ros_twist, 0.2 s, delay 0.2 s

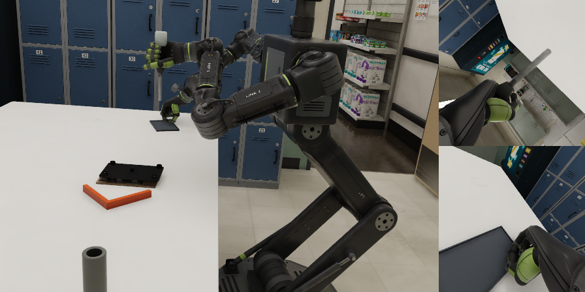R 367 -535 -1, 16 7 -98, 61 -79 4, 0, tips 18 39 105, 19 54 106, 6 44 66, -10 41 59, -22 41 53. L 498 -91 323, 92 40 -6, -38 91 16, 0, tips 35 -64 103, 20 -37 68, 5 -36 69, -9 -31 65, -21 -29 64. Base. Camera 553 1269 507, -22 -92 -31, -98 21 7

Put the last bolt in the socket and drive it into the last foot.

right_twist: {linear: {x: 0.001, y: 0.000, z: 0.007}, angular: {x: 0.00, y: 0.00, z: 0.00}}
right_gripper: {position: 0.000}
right_thumb: {thumb_x: 0.000, thumb_y: 0.005, thumb_z: -0.001}
right_index: {index_x: 0.001, index_y: -0.005, index_z: 0.000}
right_middle: {middle_x: 0.000, middle_y: 0.000, middle_z: 0.000}
right_ring: {ring_x: 0.000, ring_y: 0.006, ring_z: -0.005}
right_little: {little_x: 0.000, little_y: 0.000, little_z: 0.000}
left_twist: {linear: {x: 0.000, y: 0.000, z: 0.000}, angular: {x: 0.00, y: 0.00, z: 0.00}}
left_gripper: {position: 0.000}
left_thumb: {thumb_x: 0.000, thumb_y: 0.000, thumb_z: 0.000}
left_index: {index_x: 0.000, index_y: 0.000, index_z: 0.000}
left_middle: {middle_x: 0.000, middle_y: 0.000, middle_z: 0.000}
left_ring: {ring_x: 0.000, ring_y: 0.000, ring_z: 0.000}
left_little: {little_x: 0.000, little_y: 0.000, little_z: 0.000}
cmd_vel: {linear: {x: 0.000, y: 0.000}, angular: {z: 0.00}}
